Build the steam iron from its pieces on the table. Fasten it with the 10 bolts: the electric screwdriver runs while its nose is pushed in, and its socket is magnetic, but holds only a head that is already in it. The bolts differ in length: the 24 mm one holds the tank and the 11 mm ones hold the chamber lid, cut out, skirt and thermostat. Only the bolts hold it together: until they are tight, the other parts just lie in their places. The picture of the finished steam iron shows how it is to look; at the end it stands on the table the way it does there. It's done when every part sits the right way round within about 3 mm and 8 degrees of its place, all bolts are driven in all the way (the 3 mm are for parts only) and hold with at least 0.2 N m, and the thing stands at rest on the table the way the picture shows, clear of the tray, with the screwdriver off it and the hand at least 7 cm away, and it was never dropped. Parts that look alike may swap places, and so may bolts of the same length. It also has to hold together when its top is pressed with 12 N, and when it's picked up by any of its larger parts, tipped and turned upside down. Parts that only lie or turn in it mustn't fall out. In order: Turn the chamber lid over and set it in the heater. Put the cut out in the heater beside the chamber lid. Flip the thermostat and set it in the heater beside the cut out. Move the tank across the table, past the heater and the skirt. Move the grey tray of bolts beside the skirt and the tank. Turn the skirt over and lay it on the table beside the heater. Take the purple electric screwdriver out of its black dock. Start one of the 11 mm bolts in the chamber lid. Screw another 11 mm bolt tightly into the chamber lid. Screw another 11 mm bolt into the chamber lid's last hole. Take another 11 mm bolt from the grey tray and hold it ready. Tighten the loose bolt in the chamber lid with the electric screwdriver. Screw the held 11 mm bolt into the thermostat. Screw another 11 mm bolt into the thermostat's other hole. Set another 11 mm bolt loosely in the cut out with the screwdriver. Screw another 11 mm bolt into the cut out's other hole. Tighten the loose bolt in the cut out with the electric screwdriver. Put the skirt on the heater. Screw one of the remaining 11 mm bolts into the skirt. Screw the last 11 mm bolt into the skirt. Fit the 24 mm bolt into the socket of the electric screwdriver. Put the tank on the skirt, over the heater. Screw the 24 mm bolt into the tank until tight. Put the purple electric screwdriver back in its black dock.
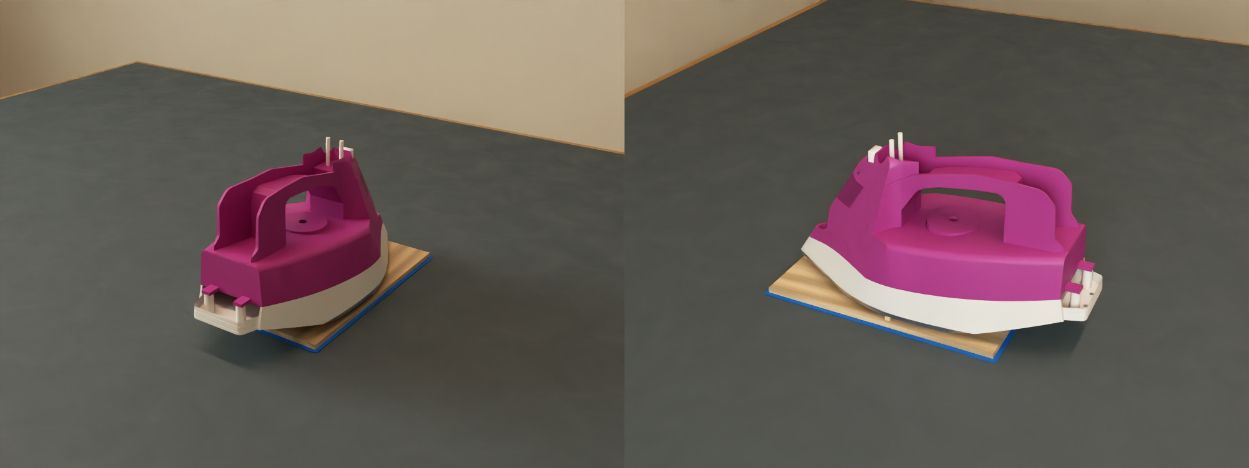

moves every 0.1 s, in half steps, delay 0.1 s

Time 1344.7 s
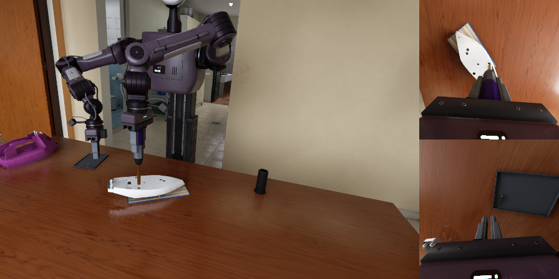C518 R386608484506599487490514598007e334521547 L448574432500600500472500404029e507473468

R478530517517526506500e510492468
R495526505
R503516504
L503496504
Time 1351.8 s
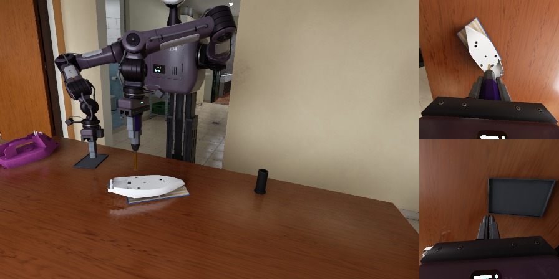C518 R386608485510598483482518597002e332518550 L441564443500600499472499404029e507468469

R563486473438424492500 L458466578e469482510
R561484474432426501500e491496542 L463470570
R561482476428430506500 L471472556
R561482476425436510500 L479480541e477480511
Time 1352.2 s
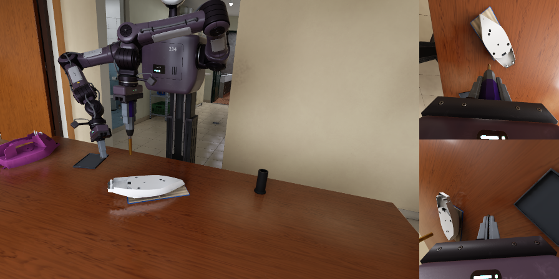C518 R399605479533583455436555554002e329516561 L431557460500600499472499404029e502464471

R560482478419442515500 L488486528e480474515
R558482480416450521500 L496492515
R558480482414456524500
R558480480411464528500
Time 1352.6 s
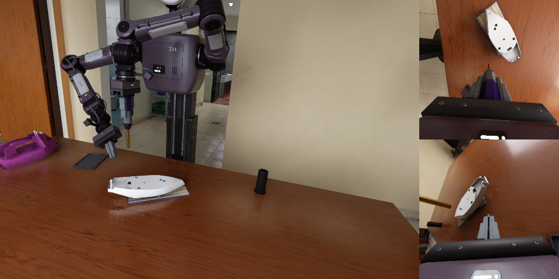C518 R412601474551554433420558486002e331521564 L428554466500600500472500404029e499461474

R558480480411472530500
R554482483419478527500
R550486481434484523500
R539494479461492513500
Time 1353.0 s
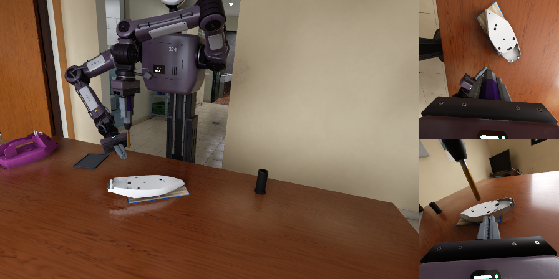C518 R424597469560518422420516442003e338534559 L428554466500600500472500404029e499461474

R525498478
R513500488
R506500497
hold
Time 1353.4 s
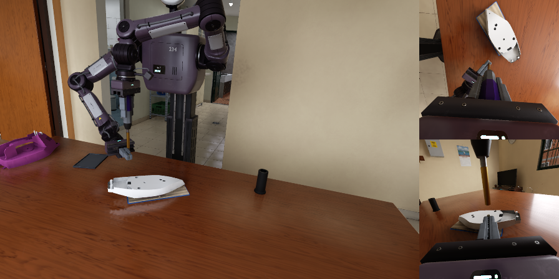C518 R429596464562508422422501438002e342540554 L428554466500600500472500404029e499461474

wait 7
R502498502500500500509
hold
hold
hold
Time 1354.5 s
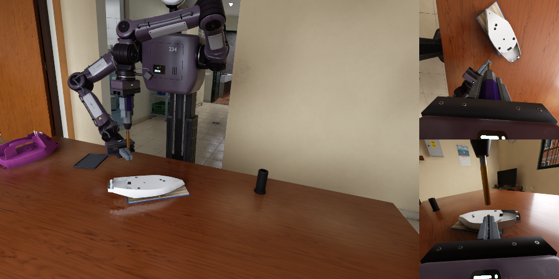C518 R429596464562509422422501438002e342540554 L428554466500600500472500404029e499461474

R502500502498500500509
R502500502498500500509e503498492
R502498502
hold
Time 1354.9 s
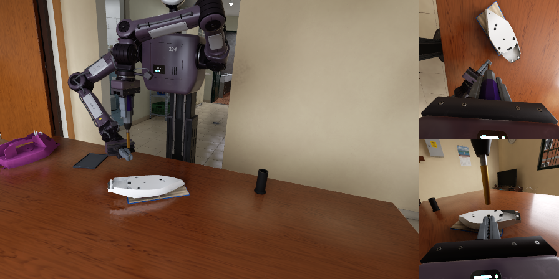C518 R429597465562508422422501438003e343540554 L428554466500600500472500404029e499461474

R502498502500500502509
hold
R502498502500500500500
R502500502
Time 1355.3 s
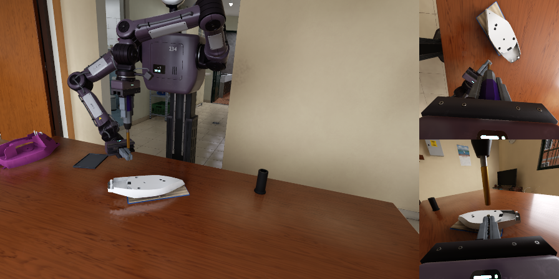C518 R429596464562509422422500438003e342539553 L428554466500600500472500404029e499460474

hold
hold
hold
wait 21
L506506499
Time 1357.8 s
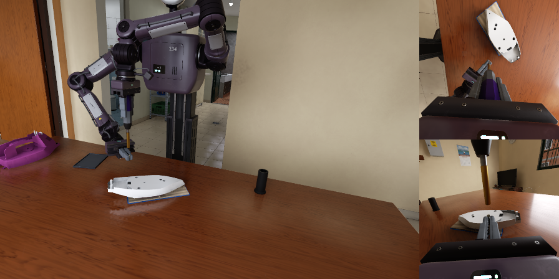C518 R429596464562508422422500438003e343539553 L428554466500600500472500404029e499460474

L510520497
L510526497
L508520499
L506512501
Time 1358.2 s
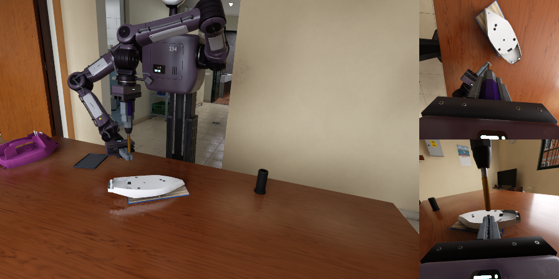C518 R429596464562508422422500438003e343539553 L429559465500600500472500404029e499463473

L504506501
L502504502
L502506502
R502498502 L502506502
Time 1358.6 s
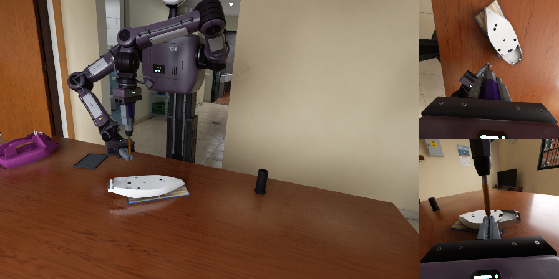C518 R429596465562508422422500438003e343539553 L429561465500600500472500404029e499464472

L502506502
R502494502498500498500
R502492502493500495509
R504494501489500493500
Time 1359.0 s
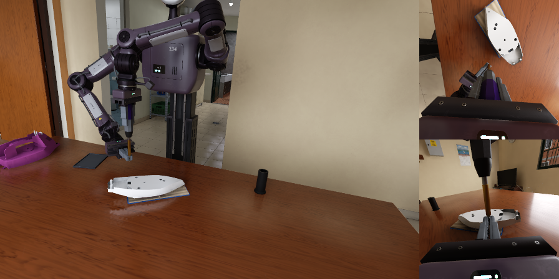C518 R429597465562508422422501438003e343539553 L429562465500600500472500404029e499465472

R504494499489500493500 L504502501
R504494499491500495500
hold
hold
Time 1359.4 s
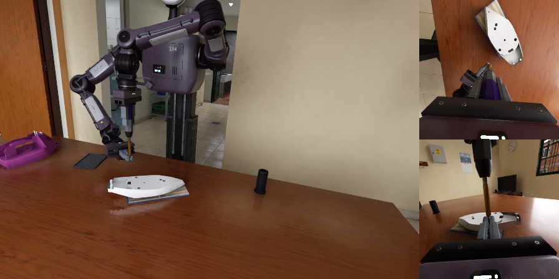C518 R430597464562501422422500438003e345542553 L429562465500600500472500404029e499465472

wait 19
L502504502
L502508502
L502508502
hold
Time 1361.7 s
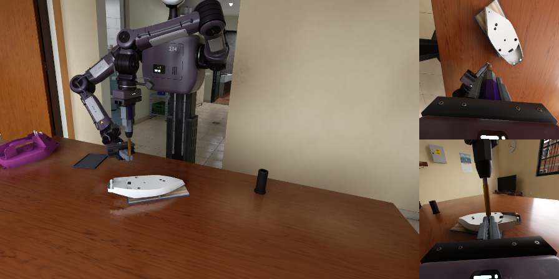C518 R430597464562501422422500438003e345542553 L429562465500600500472500404029e499465472

L504504501
hold
hold
hold
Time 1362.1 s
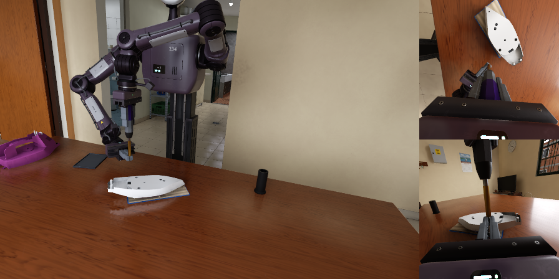C518 R430597464562501422422500438003e345542553 L429563465500600500472500404029e499465471

hold
hold
hold
R502494502
